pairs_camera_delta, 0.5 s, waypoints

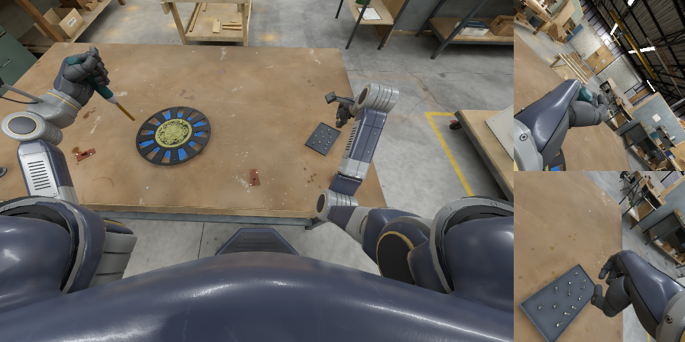R 313 -190 665, 0 44 90, 23 -87 43, 4, tips 18 34 106, 18 61 108, 6 43 74, -10 40 66, -22 39 60. L -381 -286 442, 85 -49 18, 52 81 -29, 0, tips 35 -66 102, 20 -40 66, 6 -38 66, -9 -33 64, -22 -32 60. Base. Head 0 64. Camera 1350, 0 -44 -90

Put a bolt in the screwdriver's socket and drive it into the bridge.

R: position x=+14 y=+14 z=-5 rotation rx=-0.1 ry=+0.5 rz=+0.8 grip=+1 thumb thumb_x=+1 thumb_y=+0 thumb_z=+0 index index_x=+1 index_y=+0 index_z=+0 middle middle_x=+0 middle_y=+0 middle_z=+0 ring ring_x=+0 ring_y=+0 ring_z=+0 little little_x=+0 little_y=+0 little_z=+0 | L: position x=+0 y=+0 z=+0 rotation rx=-0.1 ry=-0.3 rz=+0.1 thumb thumb_x=-1 thumb_y=-4 thumb_z=-2 index index_x=+0 index_y=-7 index_z=-9 middle middle_x=+0 middle_y=-7 middle_z=-10 ring ring_x=-1 ring_y=-8 ring_z=-10 little little_x=+1 little_y=-9 little_z=-17 | base forward=+0 left=+0 turn_left=+0.0 | head pan=-0.1 tilt=-0.1
